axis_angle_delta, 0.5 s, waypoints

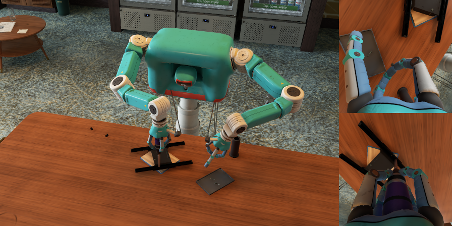R 526 -17 147, 2 0 -100, 51 -86 1, 23, tips 0 -16 122, 18 0 122, 0 20 122, -18 0 122. L 452 206 92, 0 -42 -91, -14 -90 41, 0, tips 0 5 111, 84 0 117, 0 -6 111, -84 0 117. Base. Camera 1628 324 1156, -78 -21 -58, -27 96 1

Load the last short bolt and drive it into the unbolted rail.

right position: -0.9 0.0 3.2; rotation: 0.99 -0.05 0.14 5.6; gripper: 0.7; thumb: 0.0 2.0 -1.3; index: -3.7 0.8 -3.3; middle: 0.0 -4.0 -3.5; ring: 3.6 0.8 -2.9
left position: -0.8 -0.8 0.5; rotation: -0.19 -0.43 -0.88 20.8; gripper: 0.0; thumb: 0.0 -0.3 -0.2; index: 0.1 0.0 -0.1; middle: 0.0 0.4 -0.3; ring: 0.0 0.0 0.0
base: 0.0 0.0 0.0
